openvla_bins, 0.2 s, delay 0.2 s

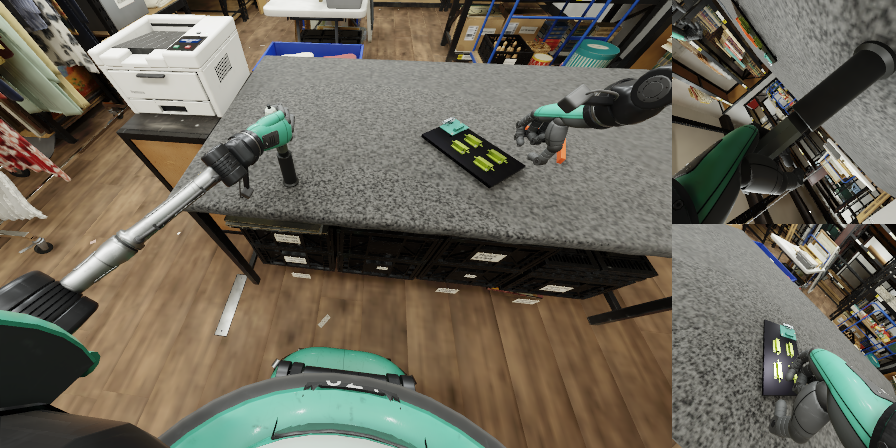R 413 -155 511, 2 56 83, -7 -83 56, 17, tips 17 25 107, 17 69 108, 7 44 74, -10 40 66, -22 39 60. L -157 -269 587, -24 -78 58, -97 15 -20, 3, tips 29 -33 125, 24 -52 117, 5 -49 106, -10 -36 92, -22 -32 74. Base. Camera 509, -2 -55 -83

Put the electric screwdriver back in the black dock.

128 128 128 128 128 128 45 128 128 128 128 128 128 128 128 128 128 128 128 128 128 128 128 128 128 128 128 128 255 126 133 127 125 125 126 128 125 128 128 125 127 129 126 127 128 128 128
